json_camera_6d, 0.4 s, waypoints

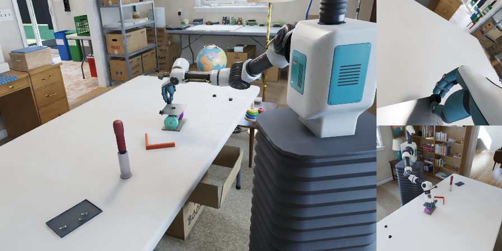R -103 -132 1619, 4 90 43, -59 -33 74, 14, tips 15 34 124, 23 62 125, 6 63 125, -10 43 56, -22 42 51. Base. Camera 682, -4 -90 -43
{"arm": {"position": [-0.103, -0.132, 1.619], "rotation": [-0.809, 0.283, -0.515, -0.587, -0.330, 0.739], "gripper": 0.014, "thumb": [0.015, 0.034, 0.124], "index": [0.023, 0.062, 0.125], "middle": [0.006, 0.063, 0.125], "ring": [-0.010, 0.043, 0.056], "little": [-0.022, 0.042, 0.051]}, "base": [0.000, 0.000, 0.000]}

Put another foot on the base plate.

{"arm": {"position": [-0.102, -0.129, 1.621], "rotation": [-0.809, 0.283, -0.515, -0.587, -0.330, 0.739], "gripper": 0.000, "thumb": [0.016, 0.041, 0.122], "index": [0.023, 0.059, 0.124], "middle": [0.006, 0.059, 0.124], "ring": [-0.010, 0.043, 0.056], "little": [-0.021, 0.041, 0.051]}, "base": [0.000, 0.000, 0.000]}
